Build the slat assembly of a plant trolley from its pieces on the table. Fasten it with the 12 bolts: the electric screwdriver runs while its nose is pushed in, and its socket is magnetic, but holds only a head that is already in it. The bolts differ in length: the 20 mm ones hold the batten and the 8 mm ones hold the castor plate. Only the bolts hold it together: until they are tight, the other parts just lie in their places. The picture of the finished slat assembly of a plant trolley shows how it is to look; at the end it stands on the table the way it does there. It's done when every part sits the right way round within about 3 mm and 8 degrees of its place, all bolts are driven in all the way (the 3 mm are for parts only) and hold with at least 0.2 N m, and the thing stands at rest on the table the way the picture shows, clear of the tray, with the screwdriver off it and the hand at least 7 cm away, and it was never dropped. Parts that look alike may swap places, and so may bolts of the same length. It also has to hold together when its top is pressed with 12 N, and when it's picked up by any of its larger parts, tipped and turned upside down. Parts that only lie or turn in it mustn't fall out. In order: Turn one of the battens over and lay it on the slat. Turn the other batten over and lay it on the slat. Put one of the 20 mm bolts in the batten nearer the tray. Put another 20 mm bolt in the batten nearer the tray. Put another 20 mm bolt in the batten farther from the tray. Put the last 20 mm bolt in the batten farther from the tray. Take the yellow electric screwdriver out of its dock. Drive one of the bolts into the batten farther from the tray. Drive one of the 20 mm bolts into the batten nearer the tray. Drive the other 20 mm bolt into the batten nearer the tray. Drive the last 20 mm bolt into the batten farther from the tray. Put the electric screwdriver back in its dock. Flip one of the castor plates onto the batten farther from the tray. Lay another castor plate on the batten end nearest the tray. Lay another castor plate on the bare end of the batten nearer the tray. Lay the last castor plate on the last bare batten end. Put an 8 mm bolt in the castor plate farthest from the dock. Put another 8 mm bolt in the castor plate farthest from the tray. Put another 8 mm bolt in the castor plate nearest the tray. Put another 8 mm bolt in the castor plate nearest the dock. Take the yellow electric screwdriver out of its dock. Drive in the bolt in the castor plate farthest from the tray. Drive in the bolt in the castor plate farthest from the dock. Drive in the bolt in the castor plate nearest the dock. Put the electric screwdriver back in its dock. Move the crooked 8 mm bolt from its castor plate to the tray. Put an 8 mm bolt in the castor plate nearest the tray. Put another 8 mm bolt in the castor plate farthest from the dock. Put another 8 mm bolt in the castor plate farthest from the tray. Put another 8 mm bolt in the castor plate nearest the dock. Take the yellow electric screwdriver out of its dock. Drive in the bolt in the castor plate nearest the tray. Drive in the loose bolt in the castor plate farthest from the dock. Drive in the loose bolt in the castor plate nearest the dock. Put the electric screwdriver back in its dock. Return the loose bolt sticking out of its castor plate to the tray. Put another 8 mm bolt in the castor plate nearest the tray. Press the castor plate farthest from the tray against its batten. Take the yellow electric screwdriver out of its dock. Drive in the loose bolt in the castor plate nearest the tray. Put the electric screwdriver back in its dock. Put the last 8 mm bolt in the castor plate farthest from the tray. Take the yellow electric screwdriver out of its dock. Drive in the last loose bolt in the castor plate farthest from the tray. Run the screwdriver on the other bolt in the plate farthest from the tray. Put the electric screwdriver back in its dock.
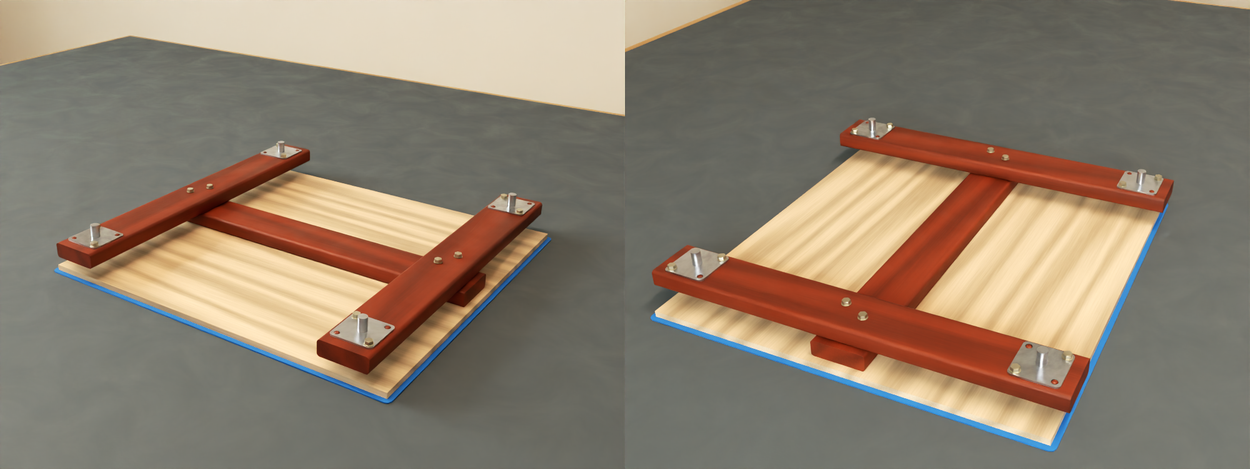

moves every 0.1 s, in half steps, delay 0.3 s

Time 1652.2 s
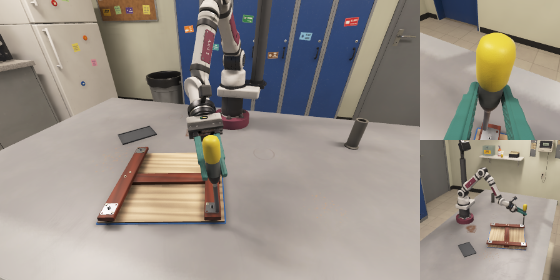C531 R501569326517549414401507484029

R502498500
hold
R502498500500500500500
hold
